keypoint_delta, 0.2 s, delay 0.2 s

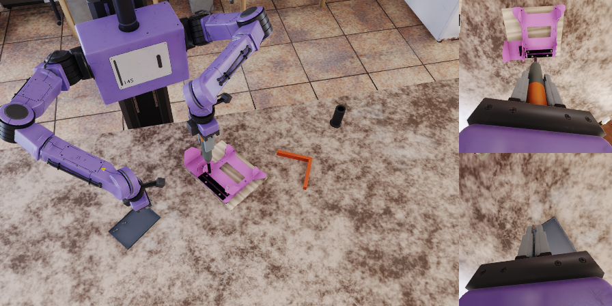R -272 1116 579, 14 97 21, 43 13 -89, 7. L -72 912 675, 2 100 -1, 52 -2 -85, 30. Base. Camera 1932, 0 82 57, 100 0 0

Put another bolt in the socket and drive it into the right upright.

R487498486390497451379492437 L541517581482500526513499476 B500500500
